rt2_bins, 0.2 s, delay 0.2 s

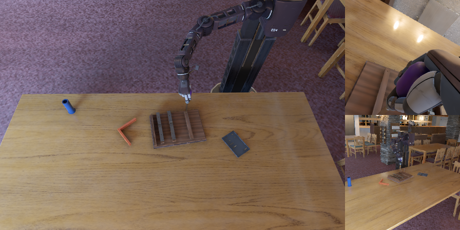R 474 -557 210, 3 25 -97, 99 -12 0, 19, tips 13 23 104, 19 53 105, 6 57 104, -9 36 47, -18 35 43. Base. Camera 1188 -701 1180, -52 4 -85, 5 100 2

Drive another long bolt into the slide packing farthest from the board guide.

0 127 130 127 128 128 128 240 128 128 128 128 128 128 128 128 128 128 128 128 128 128 128 128 128 128
